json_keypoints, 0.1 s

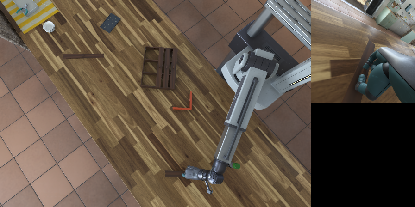R 682 261 57, 0 1 -100, 73 -68 0, 0, tips 17 33 104, 19 62 105, 7 32 70, -8 29 64, -17 31 56. Base. Camera 725 7 1434, -12 -17 -98, -78 62 -2
{"arm": {"points": [681.6, 260.4, 177.1, 674.6, 268.3, 57.2, 689.2, 254.6, 57.1], "thumb": [17.4, 33.3, 103.9], "index": [18.5, 61.6, 104.7], "middle": [6.9, 32.5, 70.0], "ring": [-7.6, 28.9, 63.9], "little": [-16.8, 30.8, 56.3]}, "base": [0.0, 0.0, 0.000]}

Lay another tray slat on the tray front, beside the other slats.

{"arm": {"points": [663.0, 213.6, 182.1, 656.6, 221.6, 62.1, 669.7, 206.5, 62.1], "thumb": [17.5, 35.8, 101.5], "index": [19.4, 56.2, 102.3], "middle": [6.9, 32.3, 70.7], "ring": [-8.0, 28.7, 63.4], "little": [-16.1, 30.8, 56.7]}}
